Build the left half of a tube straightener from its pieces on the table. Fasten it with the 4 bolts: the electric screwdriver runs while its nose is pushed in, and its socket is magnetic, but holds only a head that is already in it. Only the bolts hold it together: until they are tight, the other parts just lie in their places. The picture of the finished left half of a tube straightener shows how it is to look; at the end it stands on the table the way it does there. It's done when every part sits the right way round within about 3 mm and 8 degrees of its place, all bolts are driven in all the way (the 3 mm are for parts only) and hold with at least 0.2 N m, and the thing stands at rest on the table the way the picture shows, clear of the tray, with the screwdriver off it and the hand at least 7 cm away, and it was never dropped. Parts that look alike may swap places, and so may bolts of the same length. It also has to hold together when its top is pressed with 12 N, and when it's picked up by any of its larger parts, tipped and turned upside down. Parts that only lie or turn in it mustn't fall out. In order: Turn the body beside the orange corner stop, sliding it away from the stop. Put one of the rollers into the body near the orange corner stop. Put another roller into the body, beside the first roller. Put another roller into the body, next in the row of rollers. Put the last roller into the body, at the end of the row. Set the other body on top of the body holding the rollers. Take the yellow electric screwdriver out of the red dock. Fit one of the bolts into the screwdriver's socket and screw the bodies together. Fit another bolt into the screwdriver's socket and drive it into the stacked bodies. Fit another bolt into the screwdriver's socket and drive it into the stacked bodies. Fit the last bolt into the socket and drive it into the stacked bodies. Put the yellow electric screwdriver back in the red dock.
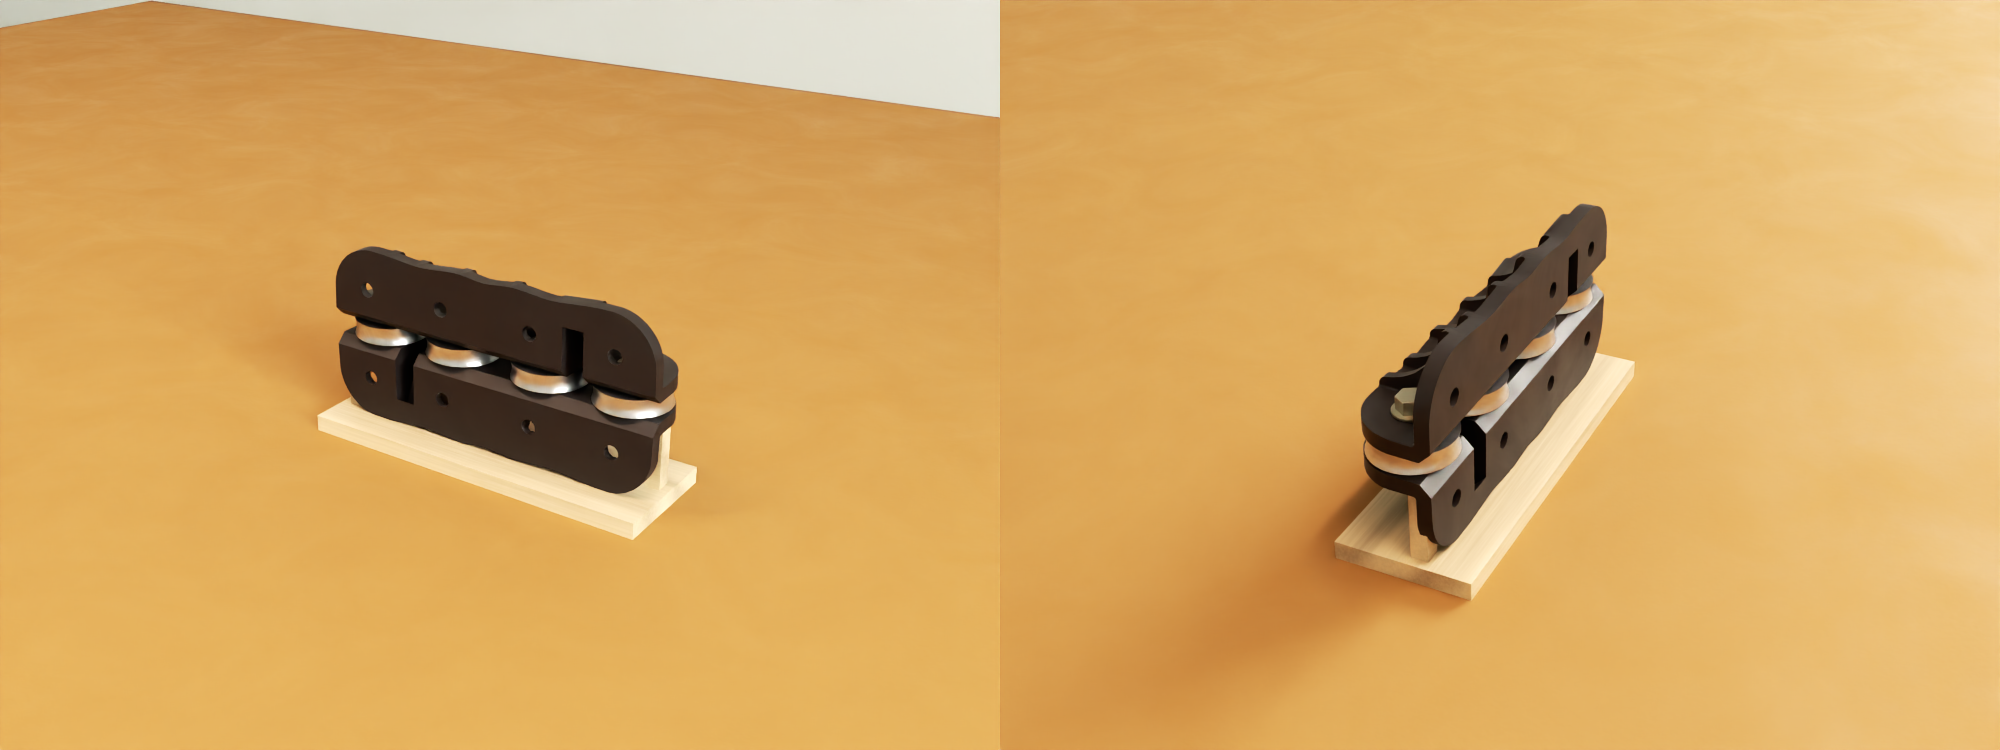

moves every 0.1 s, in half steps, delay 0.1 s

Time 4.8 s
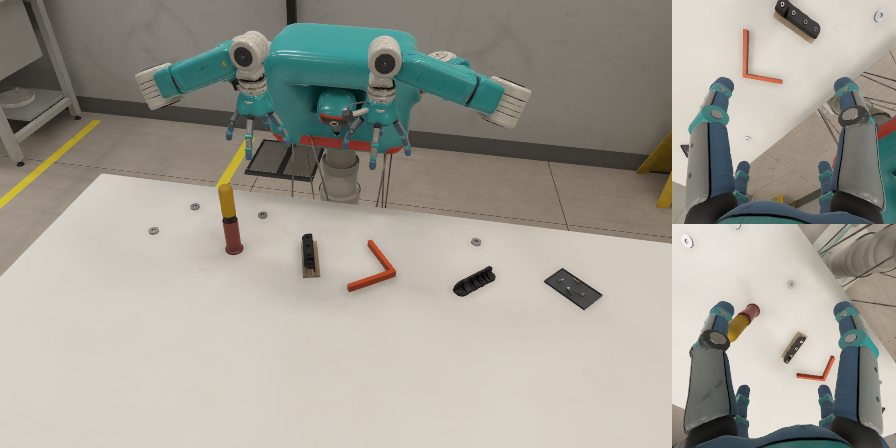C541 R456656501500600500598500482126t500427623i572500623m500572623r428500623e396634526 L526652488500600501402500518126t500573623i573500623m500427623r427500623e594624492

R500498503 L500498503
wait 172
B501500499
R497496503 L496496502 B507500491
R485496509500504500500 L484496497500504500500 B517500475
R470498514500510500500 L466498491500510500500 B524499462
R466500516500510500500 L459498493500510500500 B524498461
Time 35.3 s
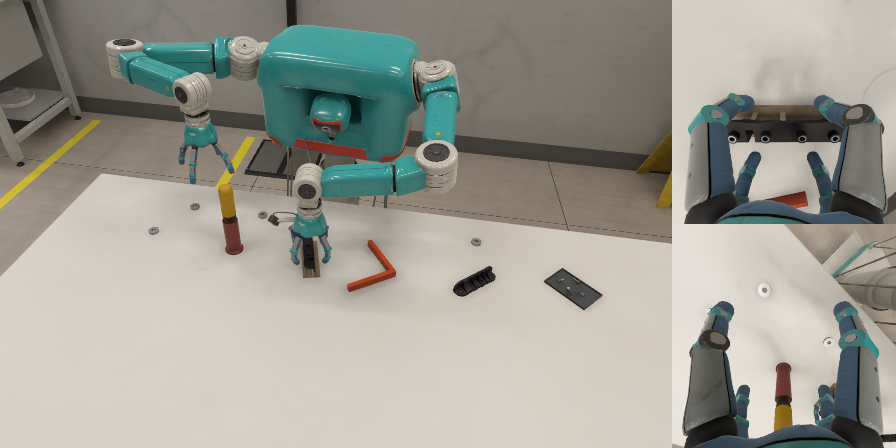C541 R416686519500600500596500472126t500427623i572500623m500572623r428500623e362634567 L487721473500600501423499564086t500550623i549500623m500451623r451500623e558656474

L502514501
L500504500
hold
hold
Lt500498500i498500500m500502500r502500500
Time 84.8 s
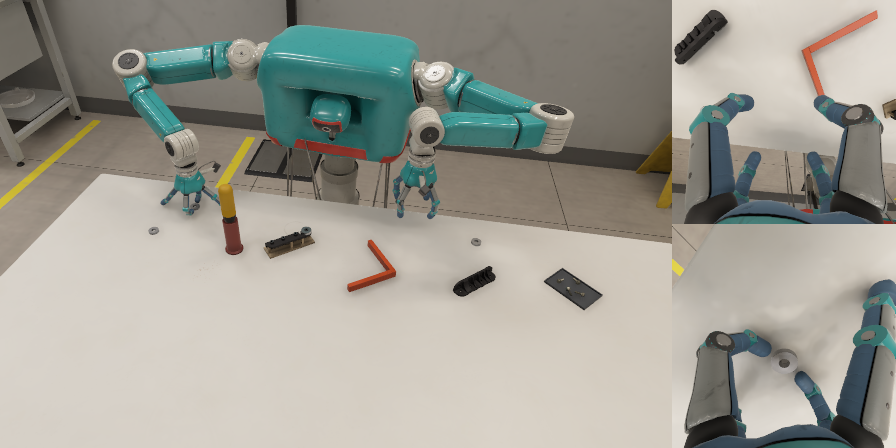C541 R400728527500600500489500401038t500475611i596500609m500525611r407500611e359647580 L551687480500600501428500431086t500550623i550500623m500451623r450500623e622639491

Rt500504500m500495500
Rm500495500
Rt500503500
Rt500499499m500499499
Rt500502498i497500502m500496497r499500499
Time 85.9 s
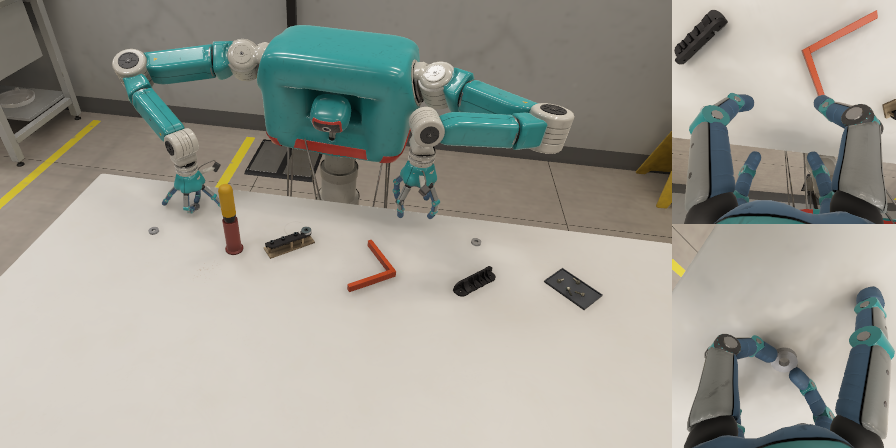C541 R400728526500600500489500401022t500482610i589500614m500517610r411500614e359647580 L551687480500600501428500431086t500550623i550500623m500451623r450500623e622639491

hold
R500492503i495500503m500496499r505500503
R500486503
R502480501t500502499
R502476501t500503499m500496498
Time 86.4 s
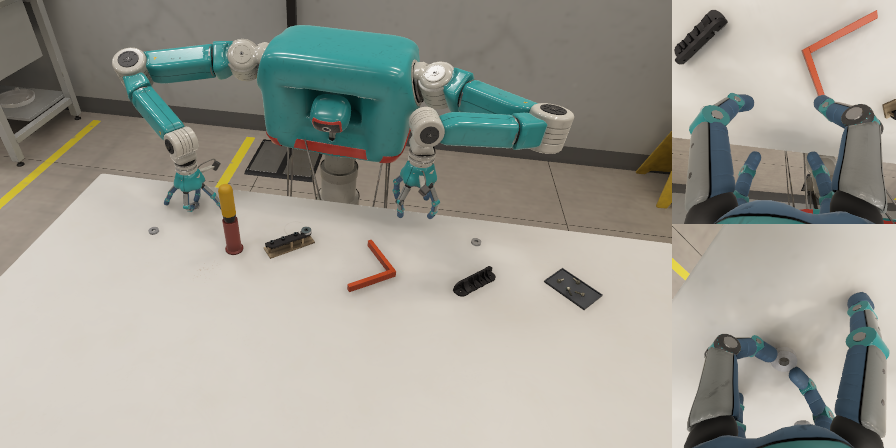C541 R400726527500600500489500401022t500481610i583500618m500517611r417500618e359647580 L551687480500600501428500431086t500550623i550500623m500451623r450500623e622639491

R500476500
R500478500
Rm500495498
hold
hold
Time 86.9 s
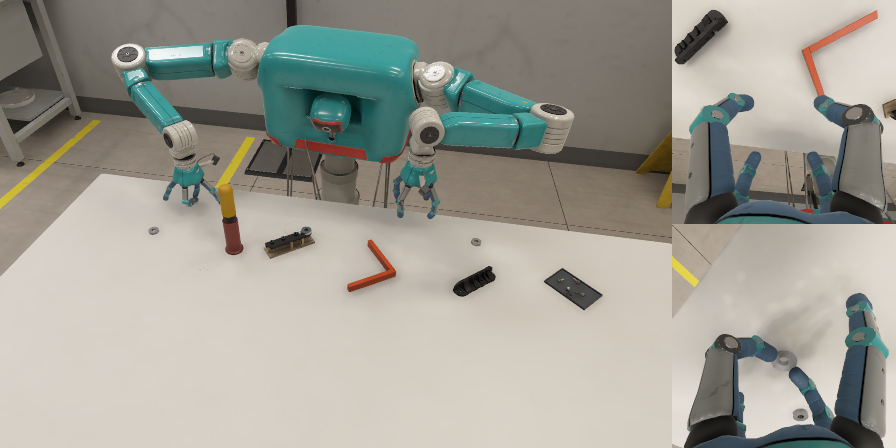C541 R400722526500600500489500401022t500482611i583500618m500517611r417500618e359644581 L551687480500600501428500431086t500550623i550500623m500451623r450500623e622639491

hold
Rm500495497
hold
hold
hold
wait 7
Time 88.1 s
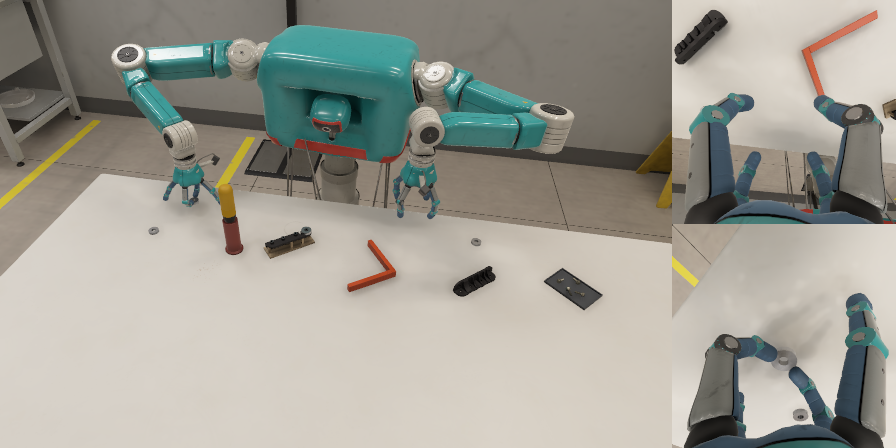C541 R400722526500600500489500401022t500481611i583500618m500517611r417500618e359644581 L551687480500600501428500431086t500550623i550500623m500451623r450500623e622639491

hold
hold
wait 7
R502492501
R502476501
R504454498
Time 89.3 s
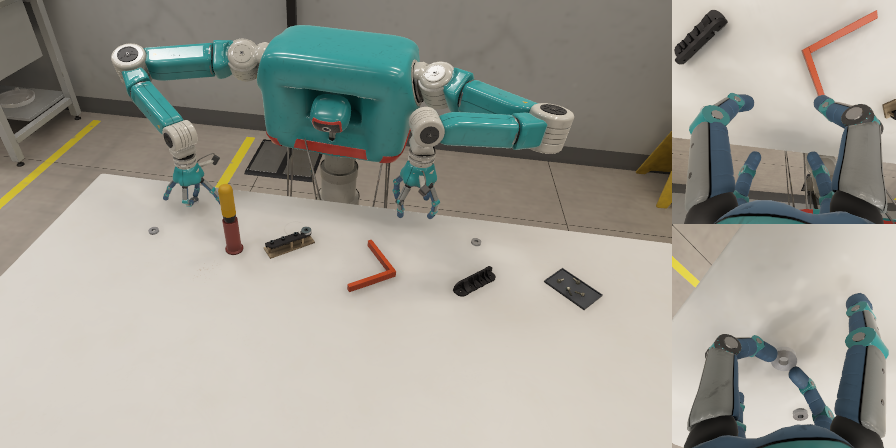C541 R400722527500600500489500401022t500481611i582500618m500517611r418500618e359644581 L551687480500600501428500431086t500550623i550500623m500451623r450500623e622639491

R513432487
R523416478497500500500
R531406471
R534404468497498500500
R535404467494498501500
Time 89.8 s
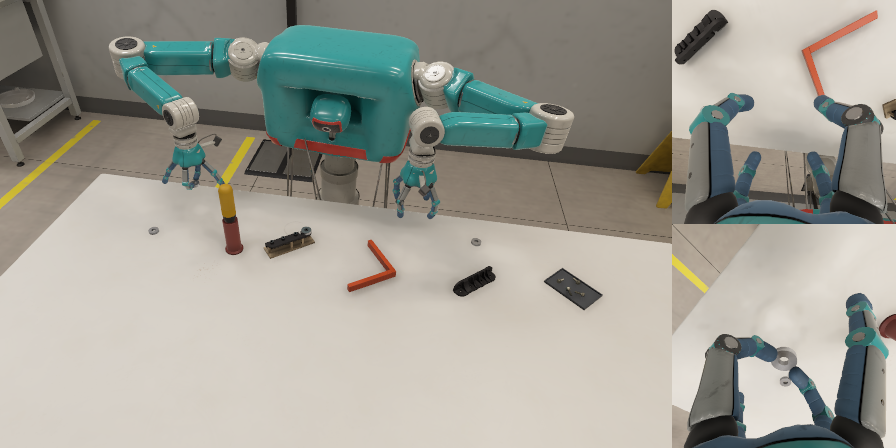C541 R406701521500600498489498401022t500481611i582500618m500517611r418500618e359637578 L551687480500600501428500431086t500550623i550500623m500451623r450500623e622639491

R532404467494500501500
R535404467496500499500
R541406466496500499500e517470447
R552416462494498501500
R563430458493498502500
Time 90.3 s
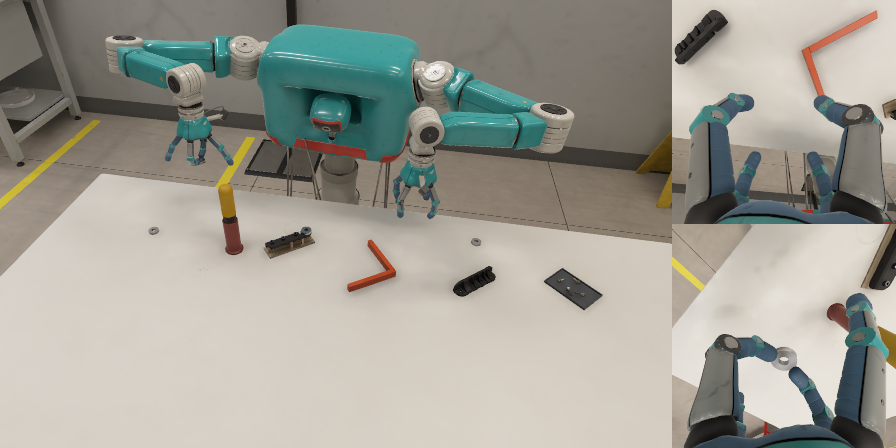C541 R416677511500600493490493401022t500481611i582500618m500517611r418500618e362631566 L551687480500600501428500431086t500550623i550500623m500451623r450500623e622639491

R575454456492500501500
R586476454490500500500
R593490459489498501500
R596496465489498501500
R598500472489498501500
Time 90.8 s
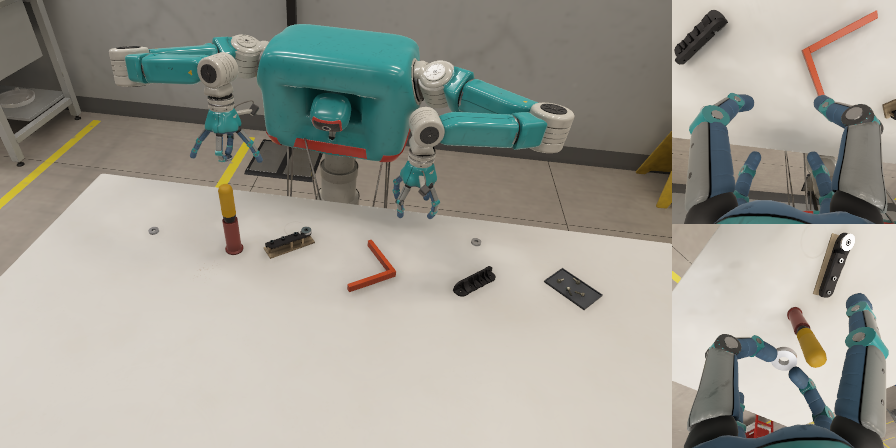C541 R438669499498599485492485402022t500482611i582500618m500517611r418500618e374628543 L551687480500600501428500431086t500550623i550500623m500451623r450500623e622639491

R600506479487498500500e570496430
R594528484489500501500
R580552485490500500500m500495497
R565570484491498498500
R554582487493498499500
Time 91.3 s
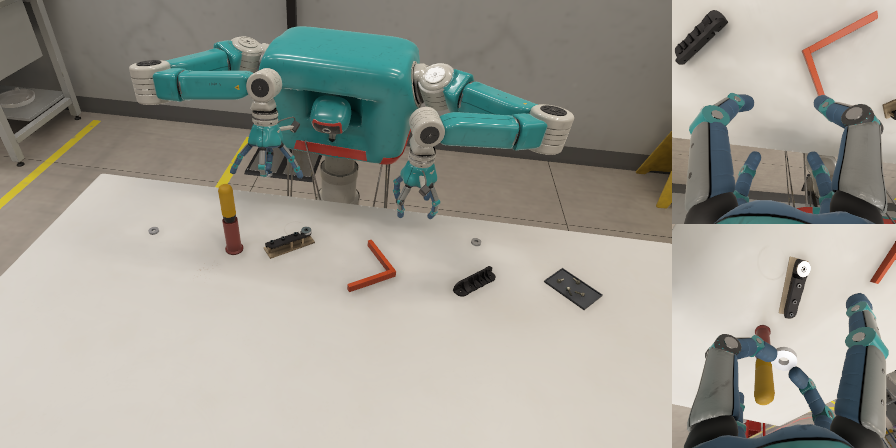C541 R462677493498597475492475403022t500481611i582500618m500517611r418500618e392631525 L551687480500600501428500431086t500550623i550500623m500451623r450500623e622639491

R550588486494500501500
R545590486493500499500
R540588486493498499500
R534580489
R525568492497500500500
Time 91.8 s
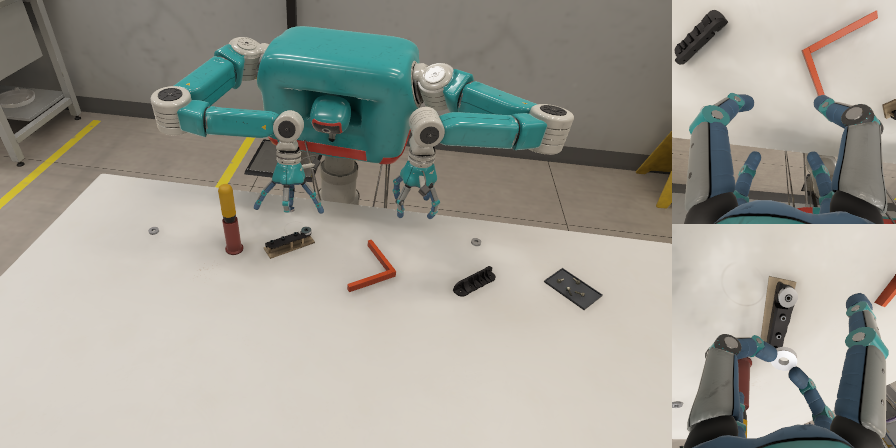C541 R474702489498595470493470405022t500481611i582500618m500516611r418500618e403646518 L551687480500600501428500431086t500550623i550500623m500451623r450500623e622639491

R514556496497500500500
R506542499e509520502
R502528501
R502512501
hold
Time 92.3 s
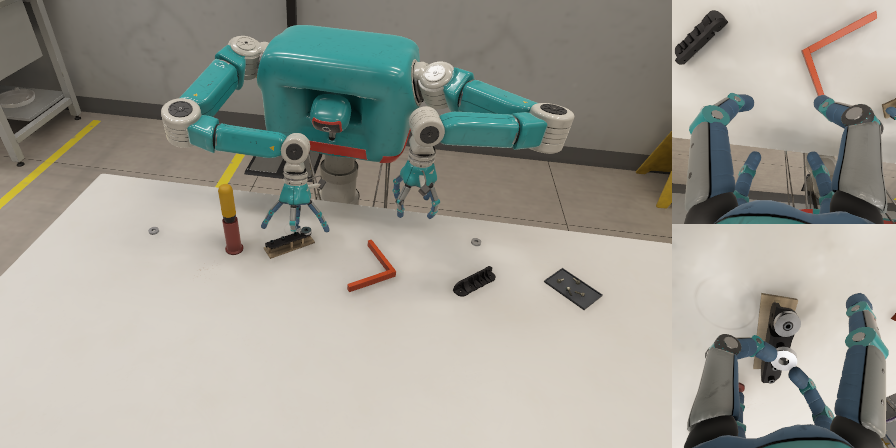C541 R477715488498595469493469405022t500481611i582500618m500516611r418500618e407654517 L551687480500600501428500431086t500550623i550500623m500451623r450500623e622639491

R499496502
hold
hold
hold
hold
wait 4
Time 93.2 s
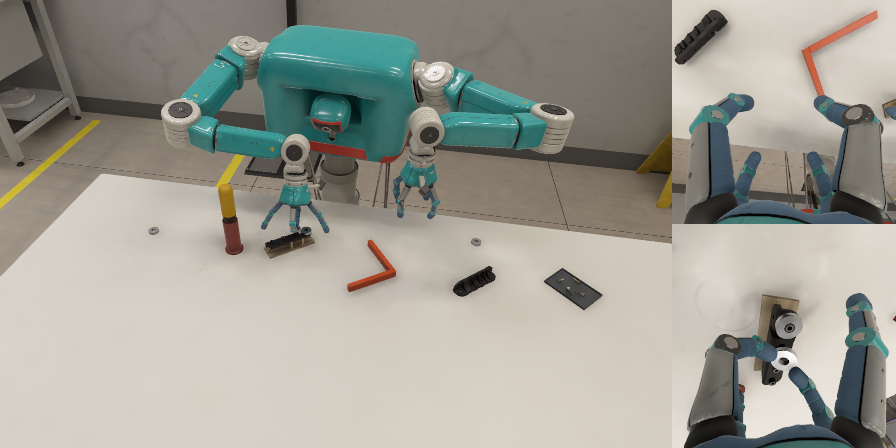C541 R477715488498595469493469405022t500481611i582500618m500516611r418500618e407654517 L551687480500600501428500431086t500550623i550500623m500451623r450500623e622639491

hold
hold
hold
hold
hold
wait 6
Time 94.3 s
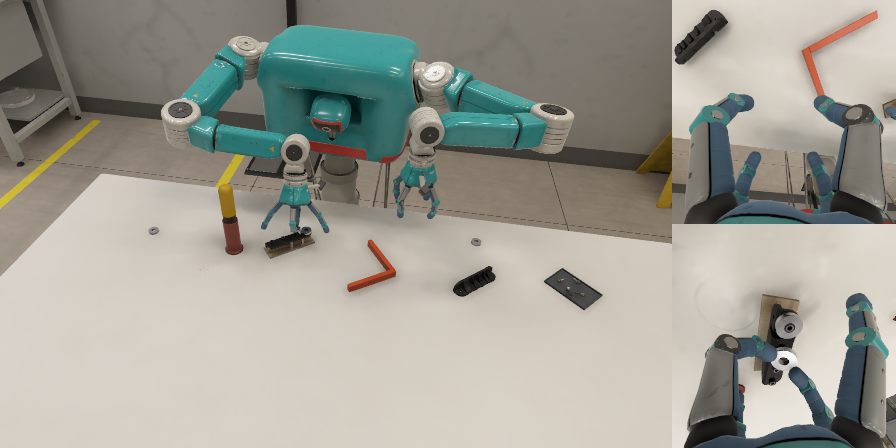C541 R477715488498595469493469405022t500481611i582500618m500516611r418500618e407654517 L551687480500600501428500431086t500550623i550500623m500451623r450500623e622639491

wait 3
R502498501499500504500
R502502501500504516500
R502504501501508521500
R502504501501506514500
R500504503
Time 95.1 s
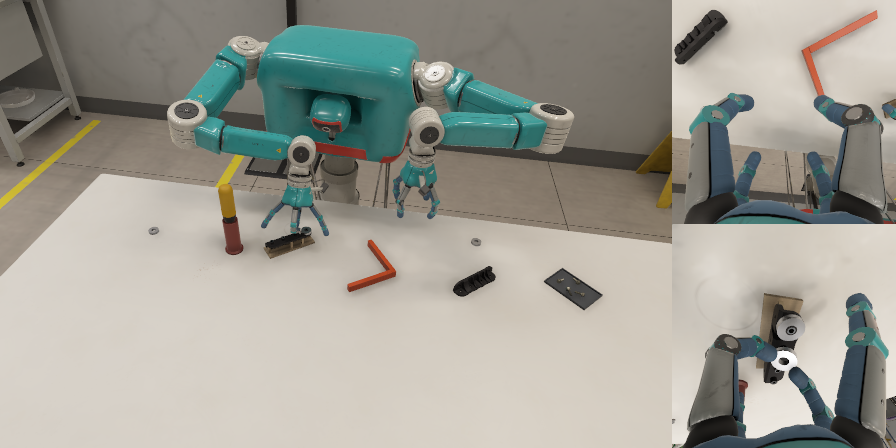C541 R477716488489595470494469405022t500481611i582500618m500516611r418500618e412654515 L551687480500600501428500431086t500550623i550500623m500451623r450500623e622639491

hold
R500500503
R502498501
hold
R501496498
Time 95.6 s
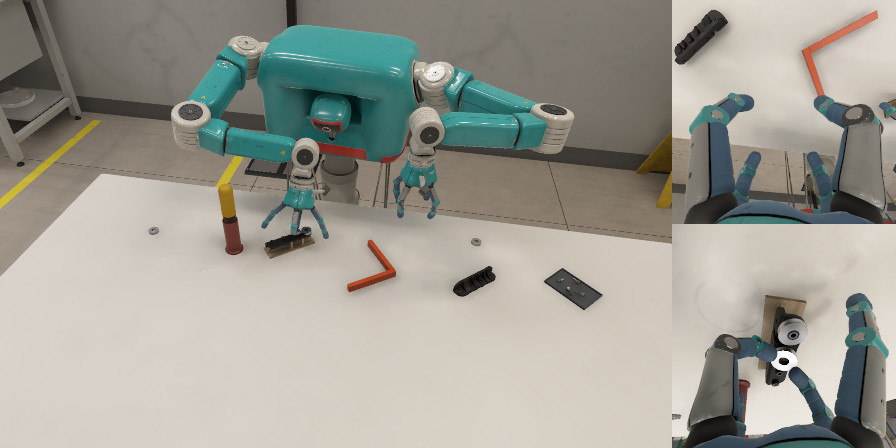C541 R477717488486594470493469405022t500481611i582500618m500516611r418500618e413654515 L551687480500600501428500431086t500550623i550500623m500451623r450500623e622639491

R500496497504500501500
R499496494516500500500
R499498494528500497500
R500500497533500498500m500496498
R501502498528500497500
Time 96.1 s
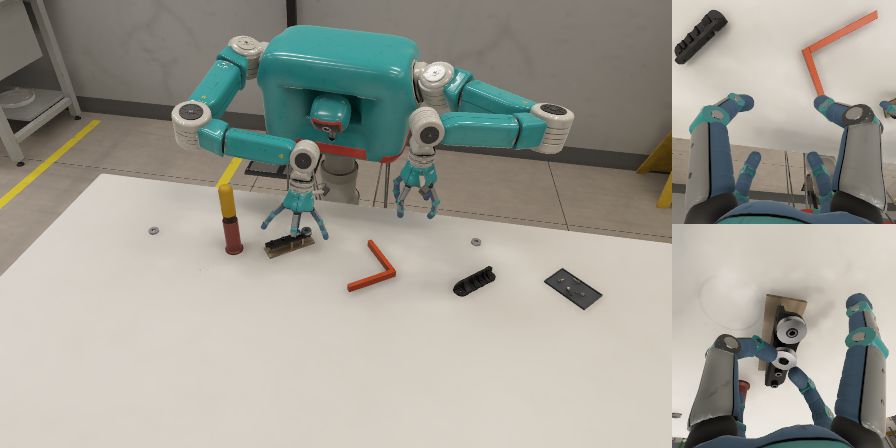C541 R476717487487597481493480402021t500482611i582500618m500516610r418500618e414654515 L551687480500600501428500431086t500550623i550500623m500451623r450500623e622639491

R501504498520500498500
R500504500511500499500t500502499m500498499
Rt500501500m500499500
Rt500499500m500501500
Rt500497500m500503500
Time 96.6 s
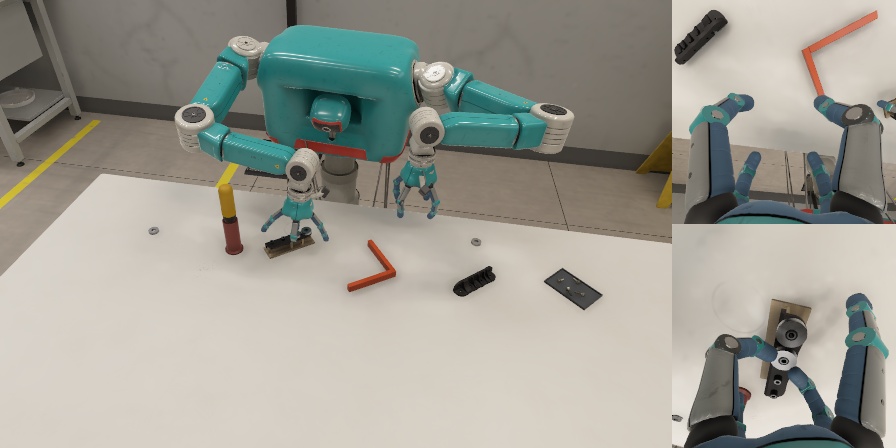C541 R477719487488599497493496400021t500482611i582500618m500516611r418500618e416656514 L551687480500600501428500431086t500550623i550500623m500451623r450500623e622639491

Rt500495500m500504500
Rt500495500i505500497m500507500r495500497
Ri509500494m500506500r491500494
Ri510500493r490500493
Ri509500493r491500494
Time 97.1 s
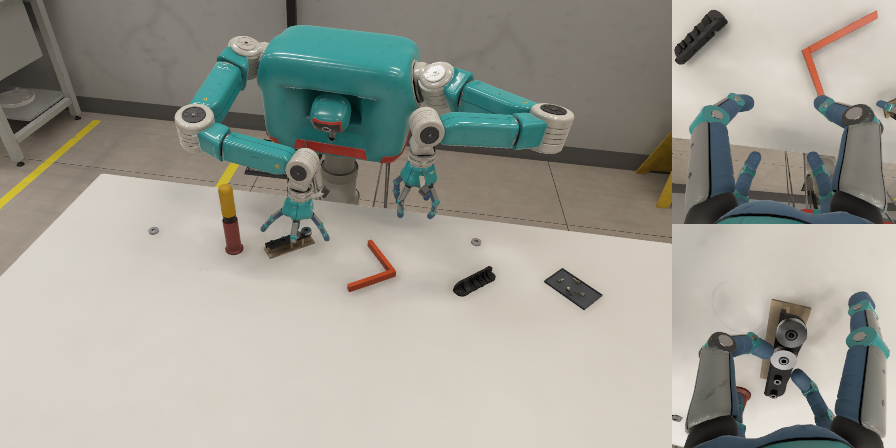C541 R477719487488599497493496400032t500476611i586500616m500521611r414500616e416656514 L551687480500600501428500431086t500550623i550500623m500451623r450500623e622639491

Ri506500495r494500495
Ri504500497r496500497
Ri503500498
hold
hold
hold
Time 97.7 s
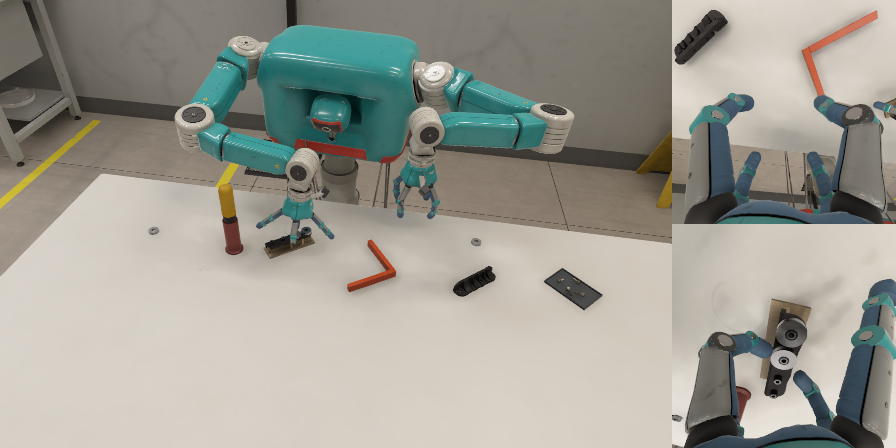C541 R477719487488599497493496400035t500476611i596500608m500524611r404500609e416656514 L551687480500600501428500431086t500550623i550500623m500451623r450500623e622639491

hold
Rr500500499
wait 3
Rr498500498
Rr498500498
Rr498500498
Rr498500498
Rr498500498
Rr498500498
hold
hold
Rr496500497
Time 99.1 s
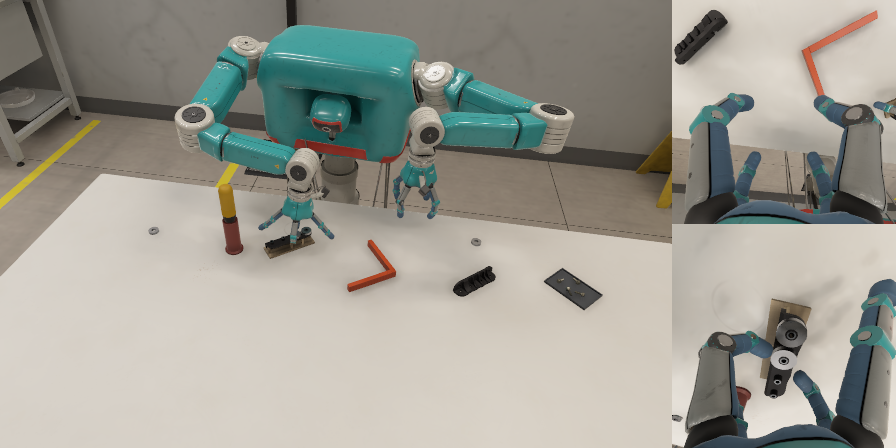C541 R477719487488599497493496400035t500476611i596500608m500524611r410500614e416656514 L551687480500600501428500431086t500550623i550500623m500451623r450500623e622639491

hold
hold
Rr497500497
Rr497500497
Rr497500497
Rr498500498
hold
hold
Rr496500496
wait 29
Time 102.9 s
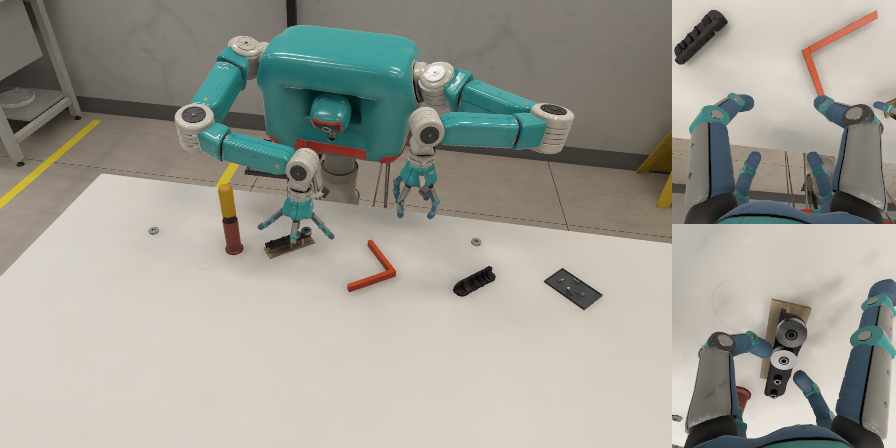C541 R477719487488599497493496400035t500476611i596500608m500524611r408500612e416656514 L551687480500600501428500431086t500550623i550500623m500451623r450500623e622639491

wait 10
R500494503
R502492501
R500488500
R500484500
R499478502t500499500m500502500
R500466503
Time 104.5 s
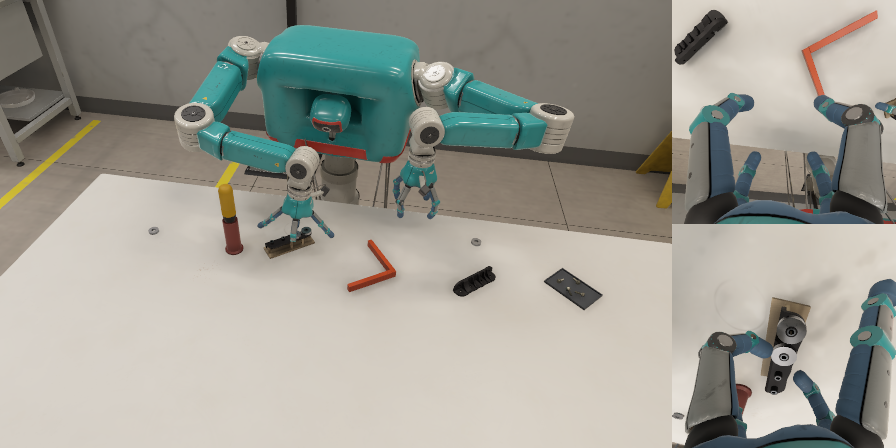C541 R477717487488599497493496400035t500476611i596500608m500524611r408500612e416655514 L551687480500600501428500431086t500550623i550500623m500451623r450500623e622639491

R500454503
R493436502t500499500
R482418503e480450499
R473406504
R472400503501500498500
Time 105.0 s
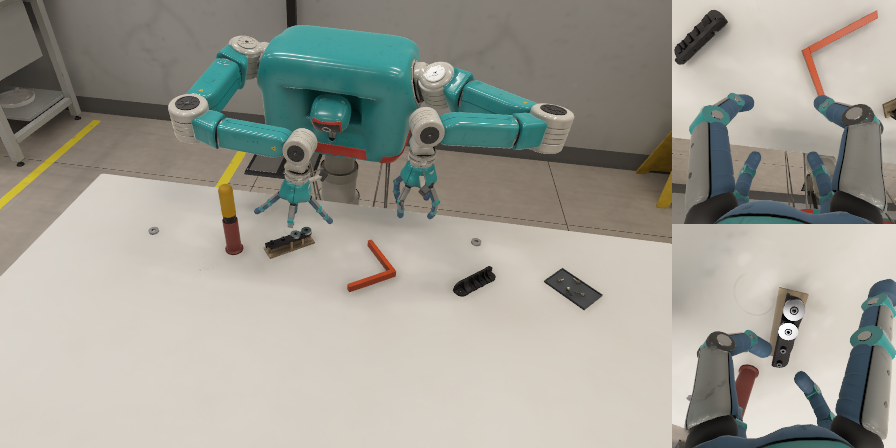C541 R475704487488599497493496400038t500475611i596500608m500525611r408500612e413647514 L551687480500600501428500431086t500550623i550500623m500451623r450500623e622639491

R471400504
R468400505e471426513
R467398506e472416518
R467398506e474422523
R467396506501502498500e477418528
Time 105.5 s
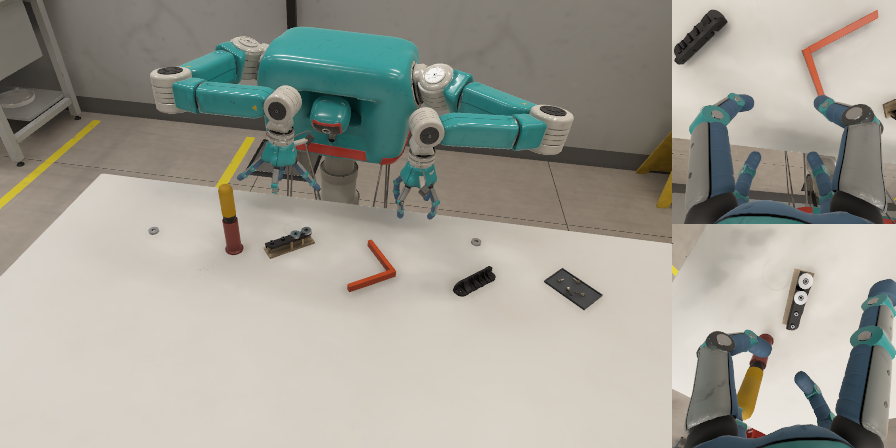C541 R466677488489599497493496400038t500474611i596500608m500526611r408500612e405629517 L551687480500600501428500431086t500550623i550500623m500451623r450500623e622639491

R467398506e480420530
R468396505e484420536
R468398505e487416541
R458404507501500498500e483430543
R447410508500500497500e475440549
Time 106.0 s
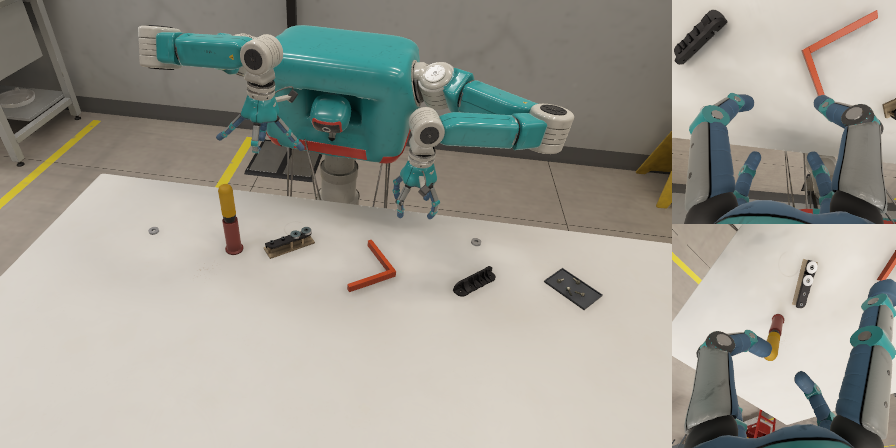C541 R457650489490599498492497400038t500474611i596500608m500526611r408500612e400607526 L551687480500600501428500431086t500550623i550500623m500451623r450500623e622639491

R430432510e463460552
R415454513500502497500
R402478513501502496500
R396492513
R396498513501500498500e444514555
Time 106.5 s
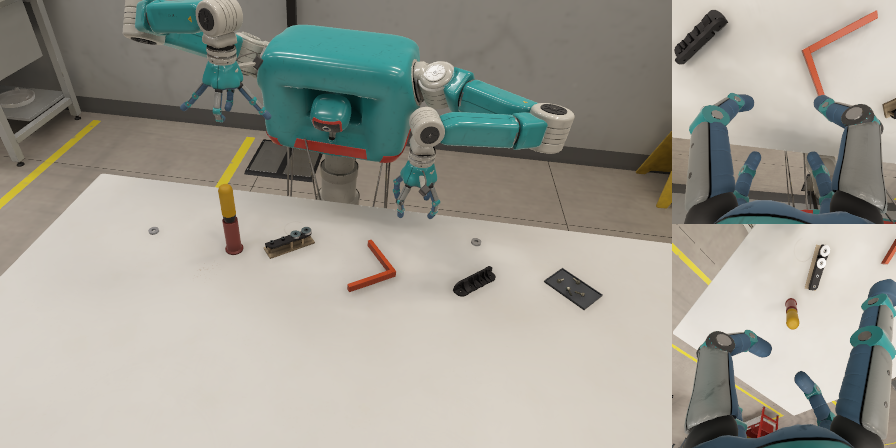C541 R437635492493600498491497400038t500474611i596500608m500526611r408500612e389600540 L551687480500600501428500431086t500550623i550500623m500451623r450500623e622639491

R396498513503502497500
R398504514501502496500
R401516514
R415540513501500498500
R431564511501500498500
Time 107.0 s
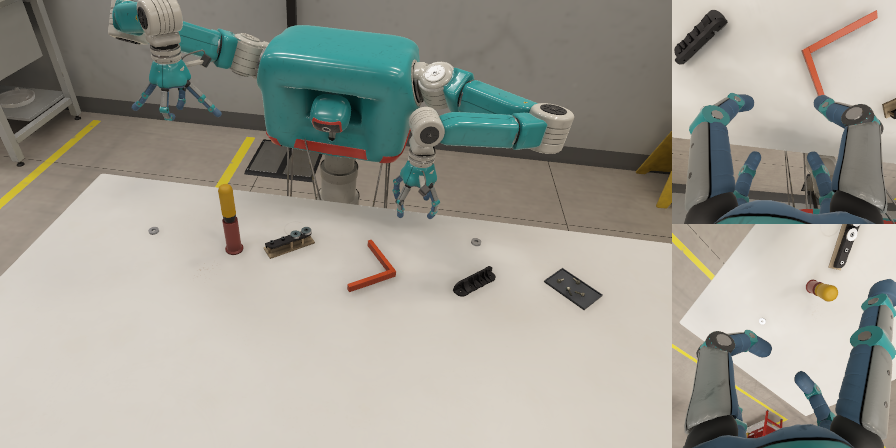C541 R407638495497600499490499400038t500474611i596500608m500526611r408500612e373607557 L551687480500600501428500431086t500550623i550500623m500451623r450500623e622639491

R447580508
R459590505500502500500e476530529
R468594505
R471594504498500499500
R469594506500500497500
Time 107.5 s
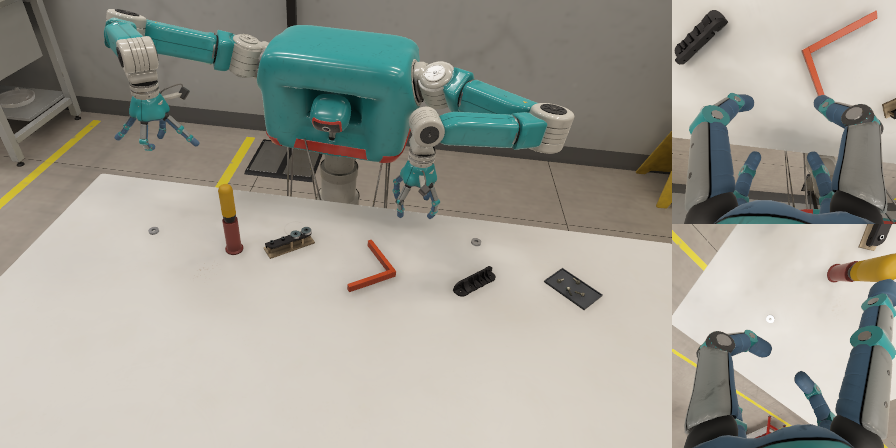C541 R395660497497600500490499401038t500474611i596500608m500526611r408500612e367614563 L551687480500600501428500431086t500550623i550500623m500451623r450500623e622639491

R468594505
R469592503
R471592504
R469594506
R469594506500500497500
